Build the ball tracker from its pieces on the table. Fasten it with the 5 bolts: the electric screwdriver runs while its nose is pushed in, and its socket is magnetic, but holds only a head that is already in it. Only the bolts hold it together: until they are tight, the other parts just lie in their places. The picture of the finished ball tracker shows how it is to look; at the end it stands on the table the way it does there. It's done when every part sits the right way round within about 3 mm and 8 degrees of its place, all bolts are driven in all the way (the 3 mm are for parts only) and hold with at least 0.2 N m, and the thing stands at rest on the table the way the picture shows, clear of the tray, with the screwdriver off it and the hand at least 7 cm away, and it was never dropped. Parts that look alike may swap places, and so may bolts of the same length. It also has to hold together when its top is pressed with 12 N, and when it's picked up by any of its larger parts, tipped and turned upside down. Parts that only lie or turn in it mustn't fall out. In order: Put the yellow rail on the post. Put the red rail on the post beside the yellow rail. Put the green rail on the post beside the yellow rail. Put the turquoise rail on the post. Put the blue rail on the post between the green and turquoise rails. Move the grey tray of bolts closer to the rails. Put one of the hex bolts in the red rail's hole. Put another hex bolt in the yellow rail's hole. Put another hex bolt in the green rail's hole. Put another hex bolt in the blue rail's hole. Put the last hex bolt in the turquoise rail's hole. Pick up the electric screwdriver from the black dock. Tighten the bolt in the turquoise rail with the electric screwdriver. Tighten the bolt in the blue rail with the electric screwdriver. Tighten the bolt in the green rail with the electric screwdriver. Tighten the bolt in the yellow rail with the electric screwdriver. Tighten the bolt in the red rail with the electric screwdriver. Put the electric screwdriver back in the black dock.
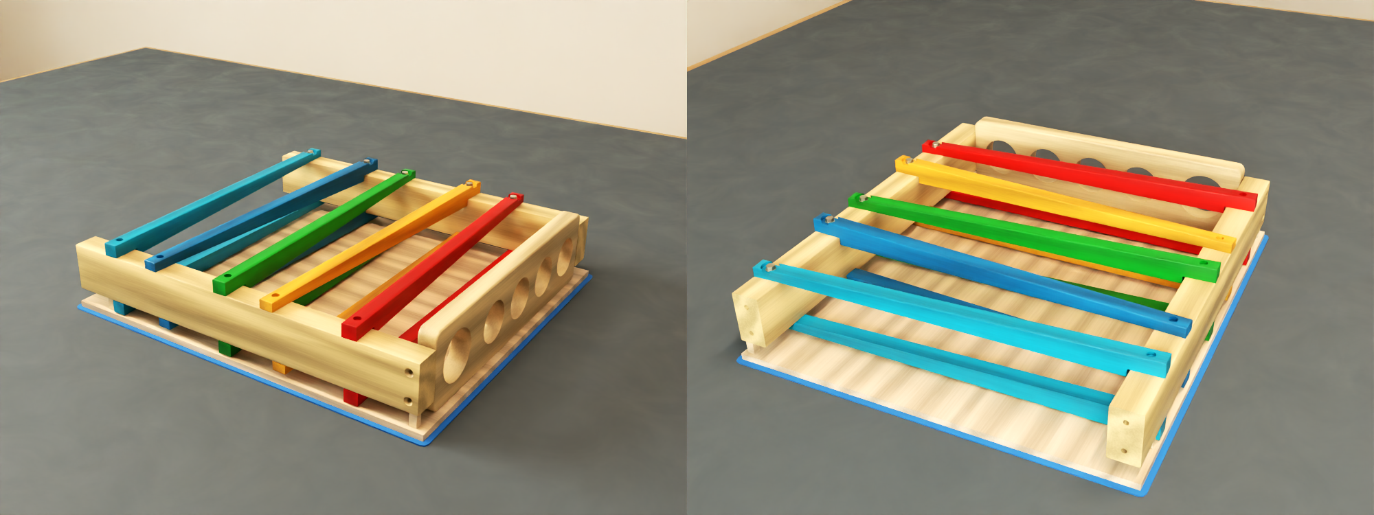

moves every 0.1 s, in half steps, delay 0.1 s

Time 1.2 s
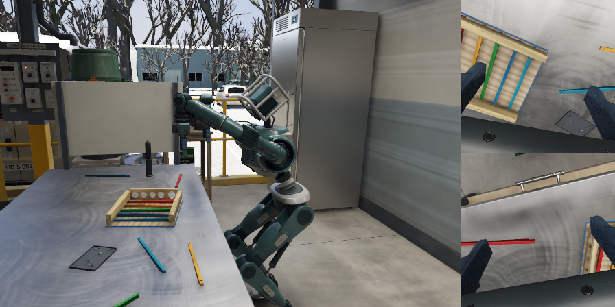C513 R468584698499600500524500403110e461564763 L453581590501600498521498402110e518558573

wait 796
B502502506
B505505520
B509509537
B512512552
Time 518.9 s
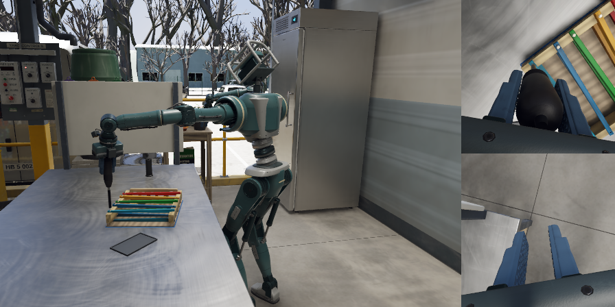C513 R452589849478593529576498565024e539526826 L374601586484597520575498566036e453541602

L502500499
L500500500
L500502500
hold
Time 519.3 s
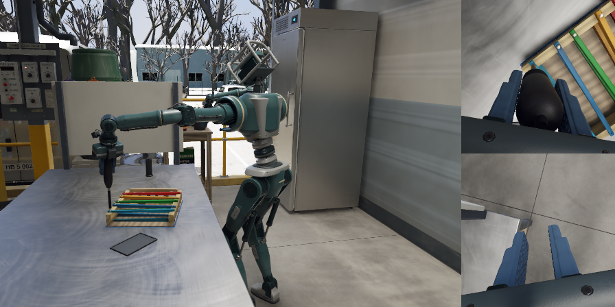C513 R452589849478593529576498565024e539526826 L375602586484597520575498567036e453541602

L501500502
L501500502
hold
L502500499
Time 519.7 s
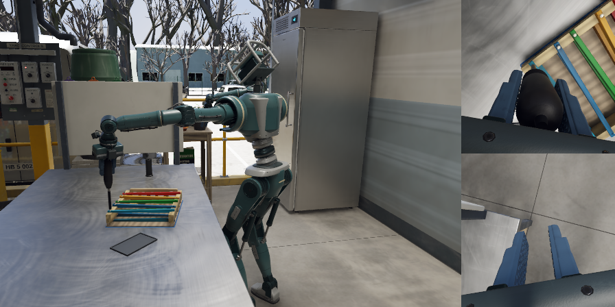C513 R452589849478593529576498565024e539526826 L374603586484597520575498567036e453542602

L502502499
hold
hold
hold
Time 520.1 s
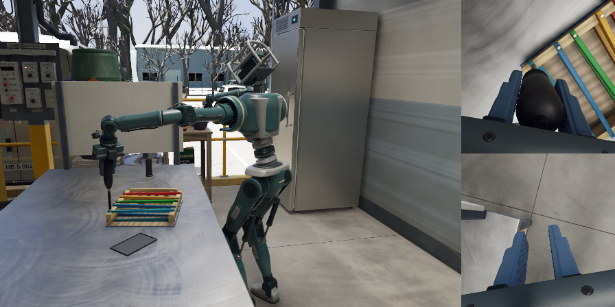C513 R452589849478593529576498565024e539526826 L375603586484597520575499567036e453541602

hold
hold
hold
hold
hold
Le492482506
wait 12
L500500500
L500498500
L500494500
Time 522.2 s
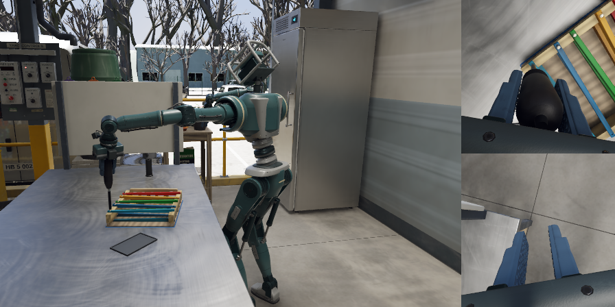C513 R452589849478593529576498565024e539526826 L375603586484597520575499567036e453541602

L500492500
L500490500
L500492500
hold
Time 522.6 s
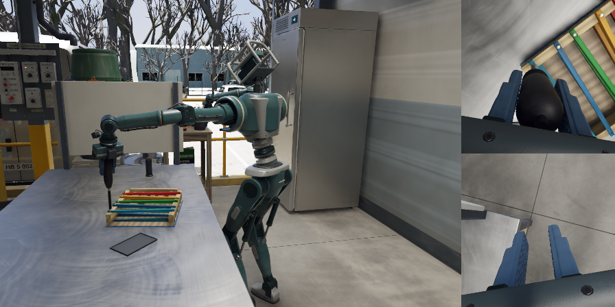C513 R452589849478593529576498565024e539526826 L375602586484597520575498566036e453541602

hold
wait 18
L502496499
L505496497
L507496497
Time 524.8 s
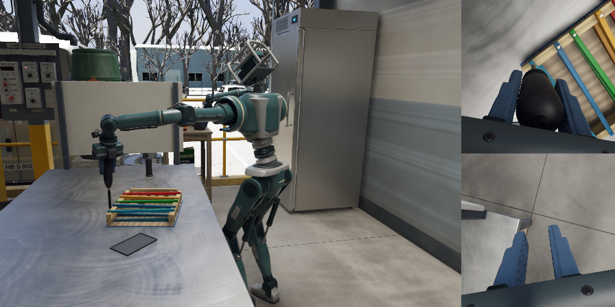C513 R452589849478593529576498565024e539526826 L375601586484597520575498567036e453541602

L510496497
L506494499
L504496498
hold
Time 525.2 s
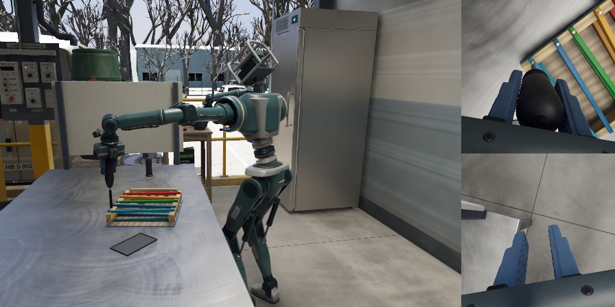C513 R452589849478593529576498565024e539526826 L376601585484597520575498567036e454540601

L502498499
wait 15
L498498501
L493498503
L490500507
L490500507
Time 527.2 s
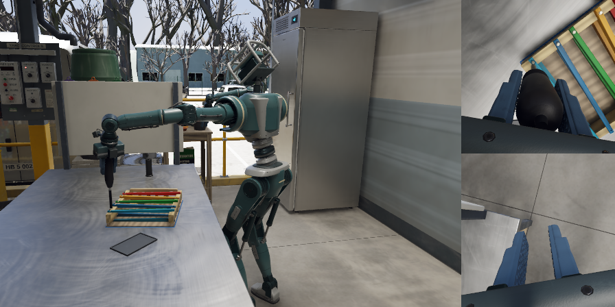C513 R452589849478593529576498565024e539526826 L376601585484597520575498567036e454541601

L494500505
L498500501
L500502500
hold
